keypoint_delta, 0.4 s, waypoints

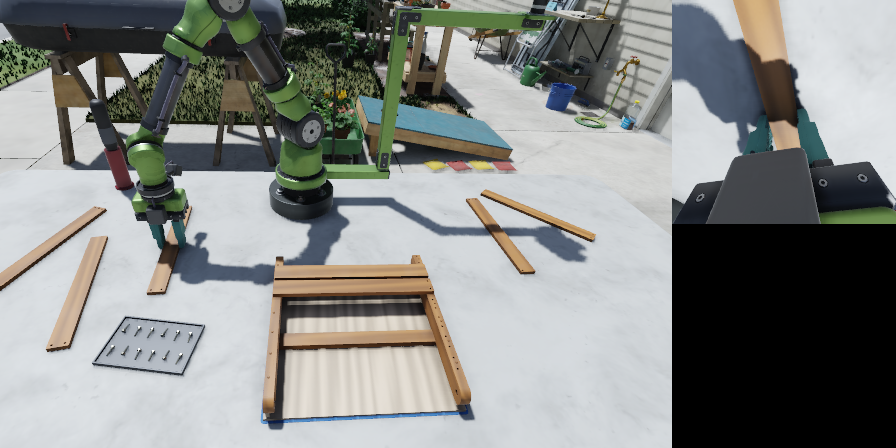R -342 537 635, 0 100 0, -99 0 -13, 32. Camera 551, 3 60 80, 100 -5 0

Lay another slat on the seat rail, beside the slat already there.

R501491500489500498510500501
